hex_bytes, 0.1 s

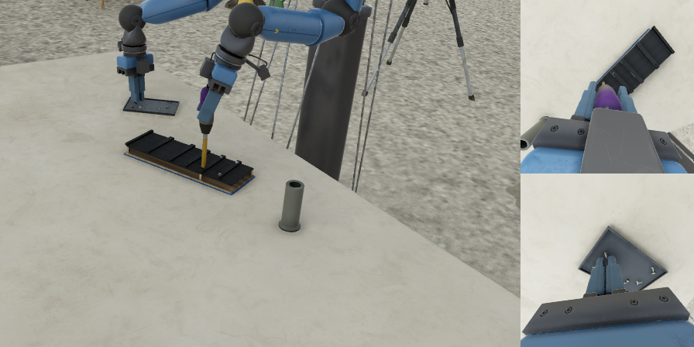R -290 707 1689, 8 99 -8, 71 0 71, 7. L -72 561 1288, -34 94 -4, -9 1 100, 38. Base. Camera 735, 5 48 88, 100 -9 0

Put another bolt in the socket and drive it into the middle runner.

80580082D800800800D2E7FA802819800800800B4C800800800
